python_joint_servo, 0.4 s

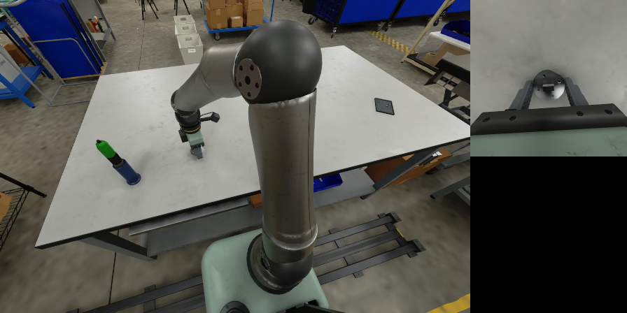R joints -6 19 18 112 -7 50 109, 464 166 14, 1 1 -100, -99 -15 -1, 55. Torso joints 305. Base. Camera 4 131 548, 58 -15 -80, -25 -97 0
arm.servo_j([-0.111, 0.336, 0.309, 1.959, -0.131, 0.865, 1.903])
arm.gripper.move(0.055)
torso.move(0.305)
base.move(0.000, 0.000, 0.000)

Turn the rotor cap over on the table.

arm.servo_j([-0.111, 0.336, 0.309, 1.959, -0.131, 0.865, 1.904])
arm.gripper.move(0.070)
